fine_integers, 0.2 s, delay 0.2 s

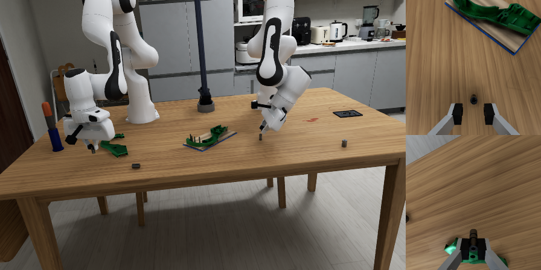R 568 -489 83, 1 0 -100, -38 -92 0, 11. L 487 197 53, -6 -57 -82, -99 10 0, 29. Camera 1608 -130 519, -92 6 -38, 9 99 -7
56816,-48871,8328,-30803,6130,-111,1087,48666,19720,5280,17649,-19526,5572,2893

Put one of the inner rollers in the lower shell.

55021,-38822,9353,-31270,2841,-19,1,48664,19733,5293,17653,-19533,5572,2893
